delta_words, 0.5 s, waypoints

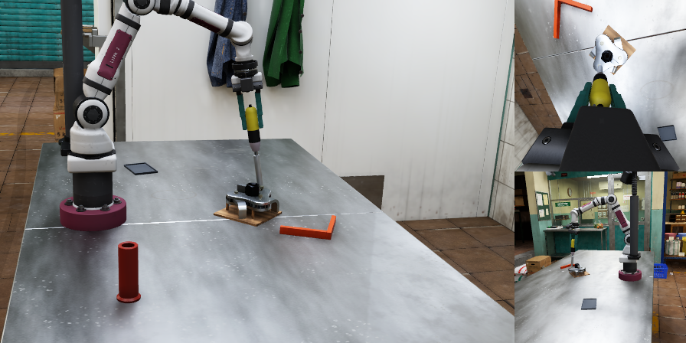R 4 387 1796, 16 99 1, -99 16 2, 33. Camera 1391, 1 28 96, 100 -4 0

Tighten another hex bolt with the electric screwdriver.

R down 3 near 1 close 33
